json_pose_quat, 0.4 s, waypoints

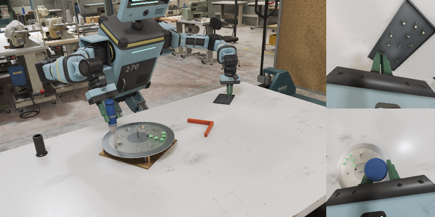R 595 -511 191, 50 0 -87, 0 -100 0, 34. L 523 349 15, 0 1 -100, -72 -70 -1, 5. Base. Camera 1489 -1026 645, -69 60 -39, 67 74 -6
{"right": {"position": [0.595, -0.511, 0.191], "rotation": [0.001, 0.966, -0.002, 0.259], "gripper": 0.034}, "left": {"position": [0.523, 0.349, 0.015], "rotation": [0.003, -0.921, 0.389, -0.001], "gripper": 0.005}, "base": [0.000, 0.000, 0.000]}

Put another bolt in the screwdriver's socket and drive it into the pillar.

{"right": {"position": [0.594, -0.513, 0.191], "rotation": [0.000, 0.966, -0.002, 0.259], "gripper": 0.000}, "left": {"position": [0.527, 0.347, 0.014], "rotation": [0.003, -0.921, 0.389, -0.003], "gripper": 0.007}}
